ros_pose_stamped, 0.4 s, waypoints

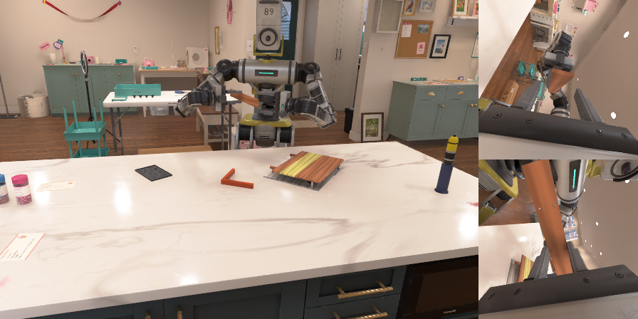R 341 -108 289, -51 86 -1, 0 1 100, 34. L 454 5 289, -37 -93 0, 0 1 100, 66. Base. Camera 1919 107 559, -93 -12 -34, -14 99 2
right_pose: {position: {x: 0.3411, y: -0.1079, z: 0.2889}, orientation: {x: 0.187, y: -0.684, z: -0.679, w: 0.188}}
right_gripper: {position: 0.0344}
left_pose: {position: {x: 0.4538, y: 0.0051, z: 0.2892}, orientation: {x: 0.693, y: -0.133, z: -0.130, w: 0.697}}
left_gripper: {position: 0.0658}
base: {forward: 0.0000, left: 0.0000, turn_left: 0.000}

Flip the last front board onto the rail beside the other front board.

right_pose: {position: {x: 0.3523, y: -0.1276, z: 0.2889}, orientation: {x: 0.188, y: -0.684, z: -0.679, w: 0.188}}
right_gripper: {position: 0.0245}
left_pose: {position: {x: 0.4429, y: 0.0249, z: 0.2895}, orientation: {x: 0.692, y: -0.133, z: -0.130, w: 0.697}}
base: {forward: -0.0003, left: 0.0000, turn_left: 0.000}
